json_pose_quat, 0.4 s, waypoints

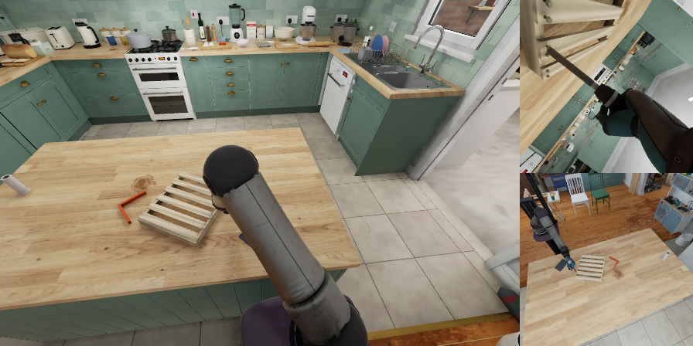R 691 206 192, 86 -50 -12, 49 86 -14, 0, tips 35 64 102, 20 38 67, 6 36 67, -9 33 62, -22 32 60. Base. Camera 22 144 807, 70 -9 -71, -13 -99 0
{"arm": {"position": [0.691, 0.206, 0.192], "rotation": [0.627, 0.146, 0.734, -0.218], "gripper": 0.000, "thumb": [0.035, 0.064, 0.102], "index": [0.020, 0.038, 0.067], "middle": [0.006, 0.036, 0.067], "ring": [-0.009, 0.033, 0.062], "little": [-0.022, 0.032, 0.060]}, "base": [0.000, 0.000, 0.000]}

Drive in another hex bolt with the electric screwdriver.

{"arm": {"position": [0.690, 0.207, 0.188], "rotation": [0.628, 0.148, 0.732, -0.218], "thumb": [0.034, 0.065, 0.102], "index": [0.021, 0.047, 0.058], "middle": [0.006, 0.045, 0.057], "ring": [-0.010, 0.043, 0.053], "little": [-0.023, 0.042, 0.047]}}
